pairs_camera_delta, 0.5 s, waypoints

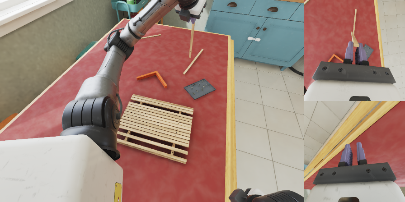R 242 313 375, 1 60 80, -79 49 -36, 16. L 163 -341 531, 39 -2 92, 81 47 -34, 11. Base. Head 85 54. Camera 553, 0 -59 -81

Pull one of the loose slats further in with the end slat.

L: position x=+0 y=+0 z=+0 grip=-11 | base forward=-5 left=+2 turn_left=+2.1 | head pan=-0.1 tilt=+0.0
